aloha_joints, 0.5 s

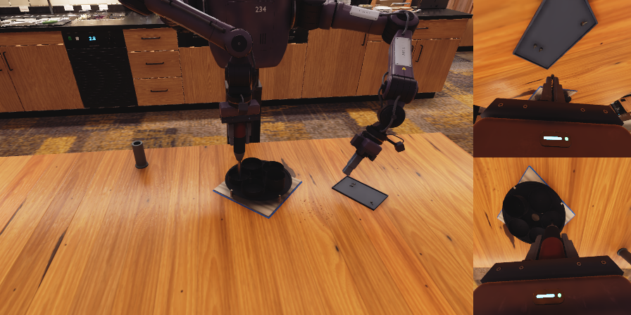R joints 112 20 -119 106 -64 14 -12, 436 -64 942, 0 -1 -100, 11 -99 1, 37. L joints 75 67 -101 91 -48 19 8, 484 277 837, 10 -50 -86, 94 -22 24, 2. Torso joints 744. Base. Camera 1251 -133 1420, -83 6 -55, 8 100 -1
[1.316, 1.172, -1.756, 1.594, -0.839, 0.331, 0.148, 0.01, 1.948, 0.352, -2.079, 1.857, -1.125, 0.238, -0.218, 0.34, 0.744, 0.000, 0.000, 0.000]

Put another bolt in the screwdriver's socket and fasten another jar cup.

[1.268, 1.236, -1.800, 1.666, -0.624, 0.464, -0.535, 0.00, 1.940, 0.351, -2.083, 1.856, -1.117, 0.226, -0.217, 0.25, 0.743, 0.000, 0.000, 0.000]
